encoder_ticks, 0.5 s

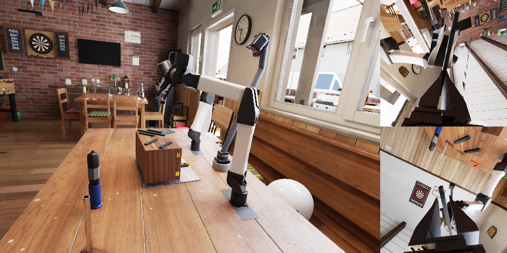R joints 6 -17 83 56 27 -66, 338 -136 395, 29 93 -25, -80 10 -59, 26. L joints 43 -2 82 2 38 -26, 300 -86 460, -8 -99 9, 84 -2 54, 6. Camera 474 923 483, -28 -93 -24, -96 27 7
2120,1858,2995,2681,2360,1292,26,2532,2021,2985,2068,2483,1750,6

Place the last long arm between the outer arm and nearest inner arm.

2043,1887,2916,2829,2304,1186,26,2532,2021,2985,2068,2483,1751,0
